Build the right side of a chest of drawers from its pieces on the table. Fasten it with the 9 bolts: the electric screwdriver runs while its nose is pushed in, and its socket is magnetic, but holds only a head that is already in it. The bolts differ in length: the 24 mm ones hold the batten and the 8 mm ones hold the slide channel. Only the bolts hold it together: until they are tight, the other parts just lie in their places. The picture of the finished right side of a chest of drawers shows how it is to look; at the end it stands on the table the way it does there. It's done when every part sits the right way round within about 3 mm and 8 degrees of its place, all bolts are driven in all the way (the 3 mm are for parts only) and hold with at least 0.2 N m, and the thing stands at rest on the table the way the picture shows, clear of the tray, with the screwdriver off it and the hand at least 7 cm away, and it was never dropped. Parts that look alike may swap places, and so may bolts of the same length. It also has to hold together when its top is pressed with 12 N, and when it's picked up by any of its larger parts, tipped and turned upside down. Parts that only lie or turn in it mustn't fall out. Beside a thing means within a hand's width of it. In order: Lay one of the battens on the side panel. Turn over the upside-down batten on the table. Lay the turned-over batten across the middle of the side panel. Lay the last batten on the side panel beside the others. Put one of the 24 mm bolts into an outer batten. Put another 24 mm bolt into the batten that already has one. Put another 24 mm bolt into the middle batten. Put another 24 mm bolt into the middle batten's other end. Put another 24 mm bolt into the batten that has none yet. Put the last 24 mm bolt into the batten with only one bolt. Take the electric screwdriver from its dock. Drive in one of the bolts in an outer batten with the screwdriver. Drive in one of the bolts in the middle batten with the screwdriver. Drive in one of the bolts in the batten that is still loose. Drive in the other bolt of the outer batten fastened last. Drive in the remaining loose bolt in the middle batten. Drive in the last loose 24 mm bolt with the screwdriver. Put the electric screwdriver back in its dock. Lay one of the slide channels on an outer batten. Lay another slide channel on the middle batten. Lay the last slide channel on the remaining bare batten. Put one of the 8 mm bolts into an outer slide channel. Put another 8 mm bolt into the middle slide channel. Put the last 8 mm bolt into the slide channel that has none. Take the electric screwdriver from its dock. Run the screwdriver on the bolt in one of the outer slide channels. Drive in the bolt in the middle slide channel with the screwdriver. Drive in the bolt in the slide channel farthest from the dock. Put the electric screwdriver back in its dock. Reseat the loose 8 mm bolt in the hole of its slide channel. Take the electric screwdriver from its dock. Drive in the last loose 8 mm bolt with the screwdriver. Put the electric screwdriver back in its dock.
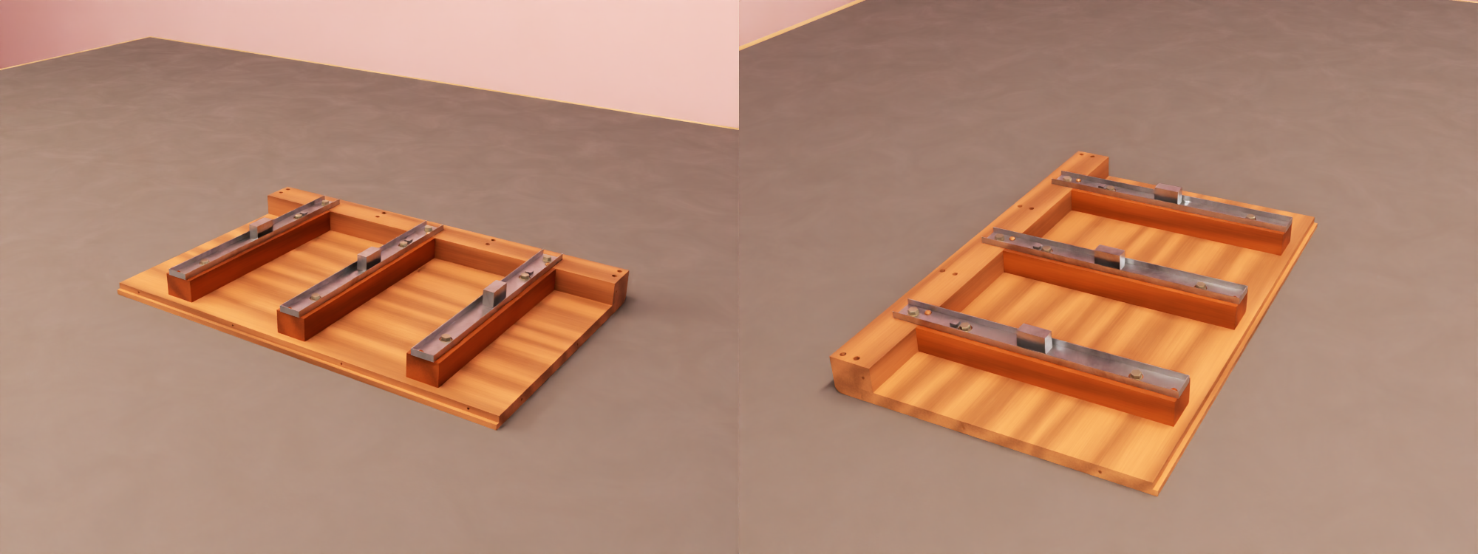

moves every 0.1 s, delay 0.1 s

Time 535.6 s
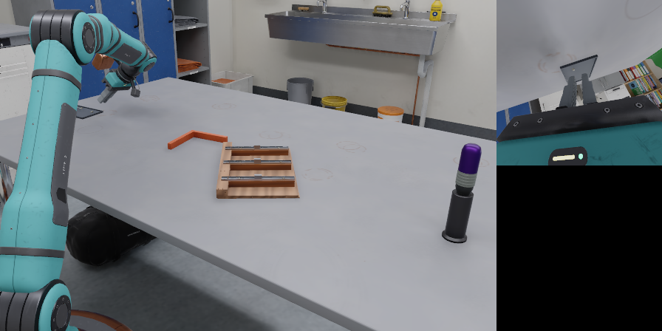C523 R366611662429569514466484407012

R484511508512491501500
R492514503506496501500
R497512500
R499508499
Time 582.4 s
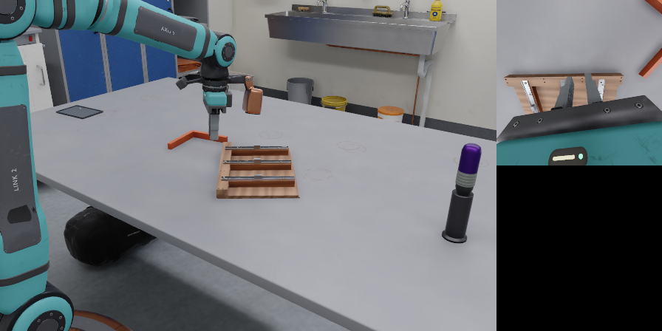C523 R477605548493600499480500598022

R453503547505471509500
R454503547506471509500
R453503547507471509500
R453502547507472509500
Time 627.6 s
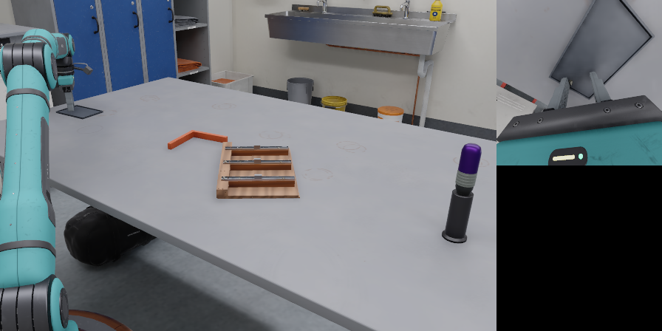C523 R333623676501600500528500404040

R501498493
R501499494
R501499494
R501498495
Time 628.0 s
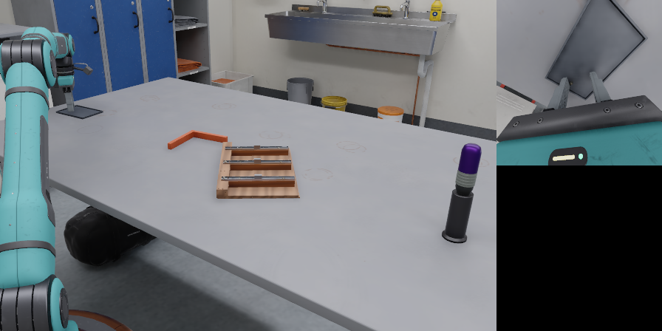C523 R334623674501600500528500404040

R501498496
hold
R500498499
R499497501
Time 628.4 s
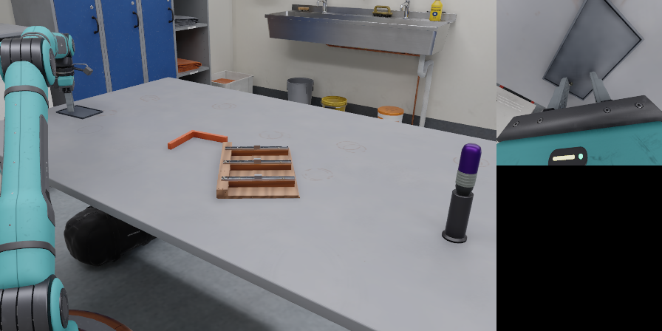C523 R334623673501600500528500404040

R499494502
R498492503
R496489503
R494486503
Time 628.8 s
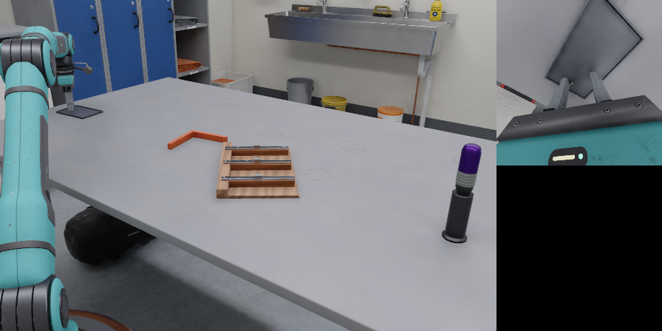C523 R334622674501600500528500404040

R492483504
R492482504
R494484503
R496489502
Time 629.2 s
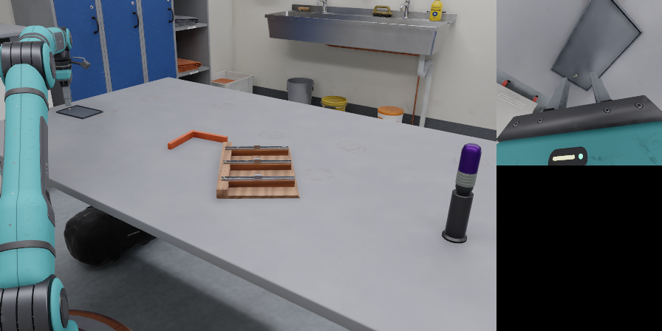C523 R332617676501600500528500404040

R498493500
hold
hold
hold
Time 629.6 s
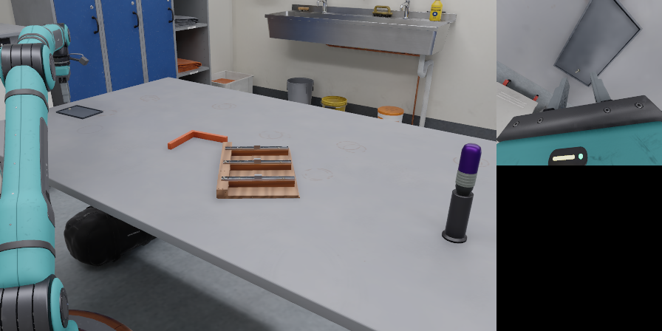C523 R331614677501600500528500404040

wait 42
R500497499
R500493499
R499485499
R499475498501501501500
R499471498502504502500
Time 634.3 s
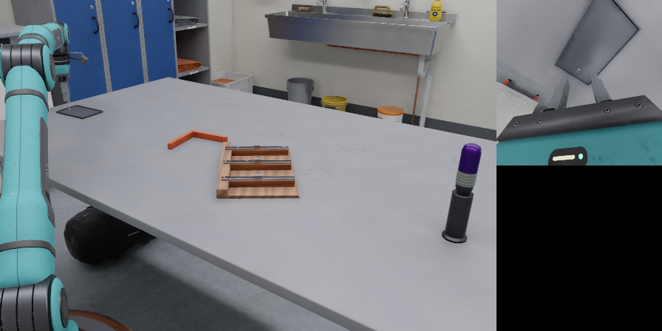C523 R331613677501600500528500404040

R500475498505510505500
R501485498509517509500
R501496498512523514500
R501501498513526517500
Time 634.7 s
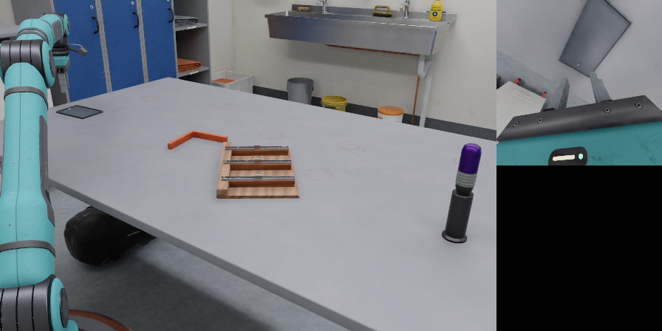C523 R330605677498600504521504402040

R501504498513528520500
R501506498512528522472
R502506497511528524500
R502506497509527525500
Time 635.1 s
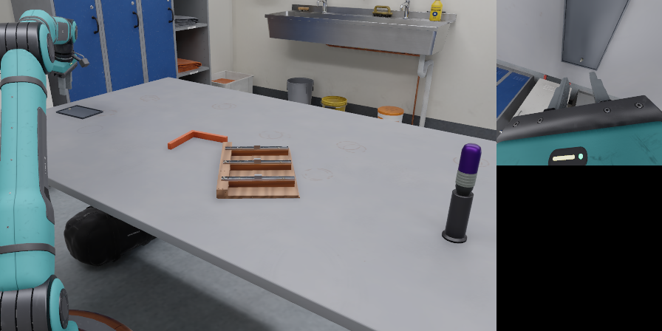C523 R331606677479595524482521404028

R502505497508526526500
R503505497507525527500
R504506497506524528500
R504506497505521527500
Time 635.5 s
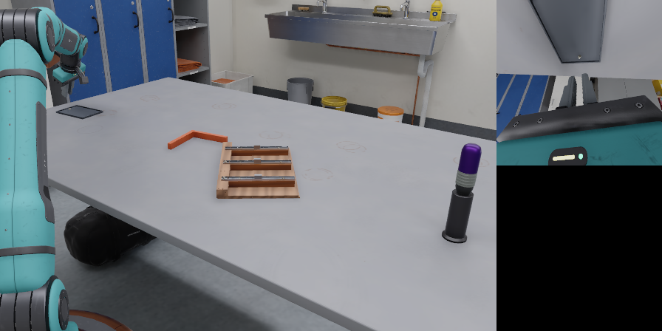C523 R332608676464584540451520415012

R503507497503517524500
R503509498502513518500
R501513498
R500514498501503504500
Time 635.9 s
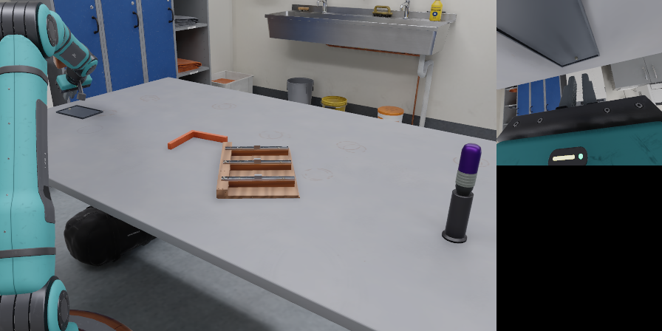C523 R333611675451567556427503432012

R500512498
R500507498
hold
R499500499500500500500
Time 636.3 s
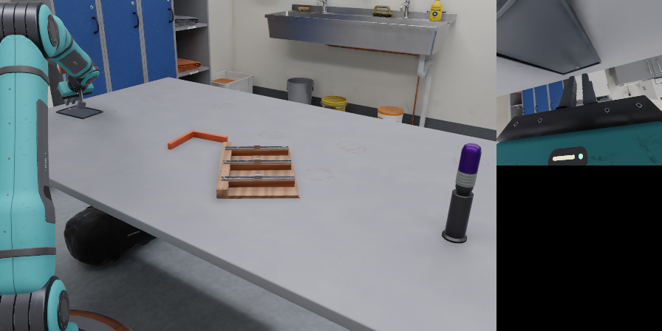C523 R333616675450565557425501434012

hold
hold
hold
hold
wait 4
